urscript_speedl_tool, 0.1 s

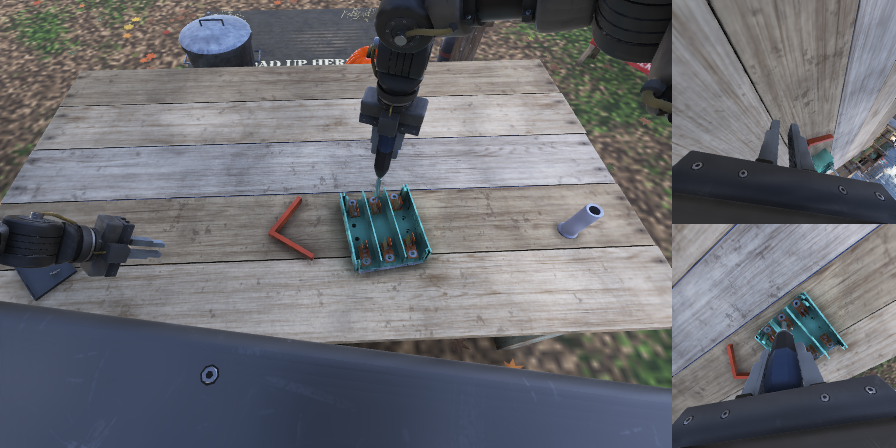R 102 469 448, 0 100 0, 95 0 -32, 33. L -399 612 289, 45 83 33, 39 -52 76, 13. Base. Head 7 60. Camera 692, 0 87 50, 100 0 0

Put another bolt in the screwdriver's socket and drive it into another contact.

speedl(in_tool([0.000, 0.000, 0.000, 0.00, 0.00, 0.00]), a=5) # right
rq_move(255) # right
speedl(in_tool([0.170, -0.064, -0.068, 0.45, 0.30, -1.25]), a=5) # left
rq_move(224) # left
set_base([0.000, 0.000, 0.00])
set_head([0.00, 0.00])
